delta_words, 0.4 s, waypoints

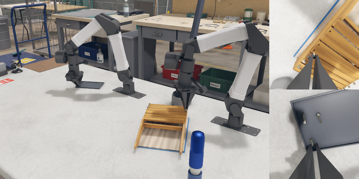R -336 603 1542, -1 100 -1, 98 1 -21, 9. L 205 522 1064, -7 100 2, -97 -7 -22, 6. Camera 618, -1 38 92, 100 2 0

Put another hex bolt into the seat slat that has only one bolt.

R tipaway 0 L down 6 near 2 tipright 2 close 4
